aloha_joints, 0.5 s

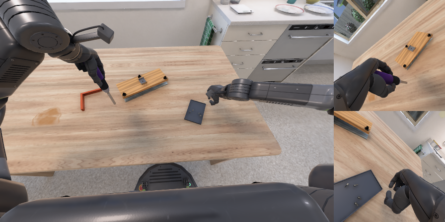R joints 101 63 -119 118 43 -50 72, 477 -270 58, 0 0 -100, 100 6 0, 2, tips 17 35 106, 18 59 107, 6 43 74, -10 40 66, -22 39 60. L joints 84 48 -52 124 64 -115 69, 435 217 277, -8 5 -100, -98 -19 7, 23, tips 15 -28 124, 22 -66 125, 7 -66 124, -10 -43 56, -22 -42 51. Torso joints 245. Base. Head -3 53. Camera 107 -5 559, 53 -4 -85, -6 -100 0
[1.474, 0.833, -0.916, 2.166, 1.122, -2.008, 1.207, 0.24, 0.015, -0.028, 0.124, 0.022, -0.066, 0.125, 0.007, -0.066, 0.124, -0.010, -0.043, 0.056, -0.022, -0.042, 0.051, 1.770, 1.105, -2.085, 2.052, 0.754, -0.870, 1.260, 0.02, 0.017, 0.035, 0.106, 0.018, 0.059, 0.107, 0.006, 0.043, 0.074, -0.010, 0.040, 0.066, -0.022, 0.039, 0.060, 0.245, 0.000, 0.000, 0.000, -0.059, 0.922]

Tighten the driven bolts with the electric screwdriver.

[1.476, 0.832, -0.915, 2.165, 1.124, -2.009, 1.207, 0.09, 0.016, -0.050, 0.117, 0.021, -0.057, 0.122, 0.007, -0.056, 0.121, -0.010, -0.043, 0.056, -0.021, -0.042, 0.051, 1.770, 1.105, -2.085, 2.053, 0.753, -0.870, 1.261, 0.01, 0.018, 0.035, 0.106, 0.018, 0.059, 0.107, 0.006, 0.043, 0.074, -0.010, 0.040, 0.066, -0.021, 0.039, 0.060, 0.245, 0.000, 0.000, 0.000, -0.059, 0.922]
